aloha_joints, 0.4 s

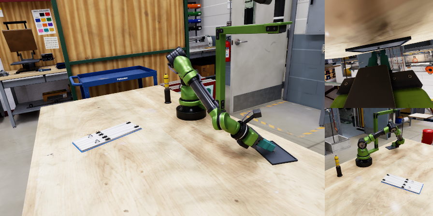R joints -45 59 37 92 25 51 45, -22 505 32, -78 30 -55, -36 -93 0, 13. Camera 621 1013 473, -38 -86 -33, -90 43 -8
[-0.792, 1.027, 0.648, 1.614, 0.431, 0.887, 0.777, 0.14]

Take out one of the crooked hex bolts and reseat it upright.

[-0.706, 1.197, 0.746, 1.570, 0.462, 0.966, 0.613, 0.14]
